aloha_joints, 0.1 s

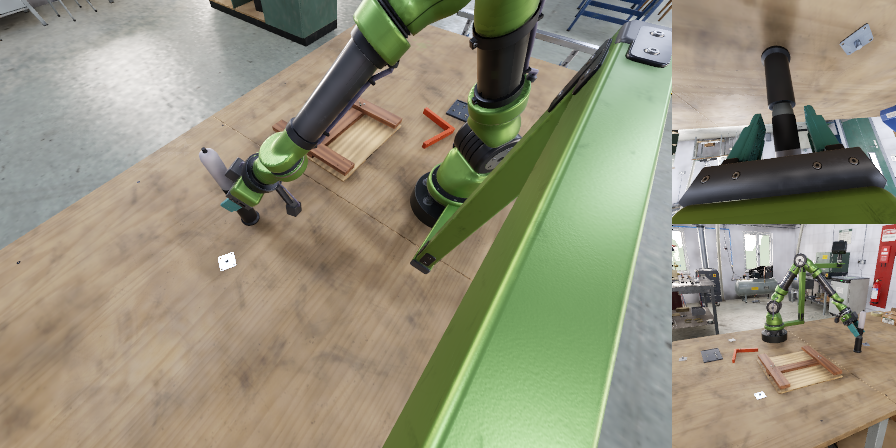R joints -55 25 -4 114 -90 22 103, 379 350 111, 65 24 -72, -35 94 0, 56. Camera 19 449 527, 29 -37 -88, -79 -61 0
[-0.959, 0.438, -0.075, 1.991, -1.575, 0.390, 1.799, 0.59]

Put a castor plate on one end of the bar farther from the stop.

[-0.928, 0.414, -0.026, 2.023, -1.614, 0.418, 1.822, 0.59]
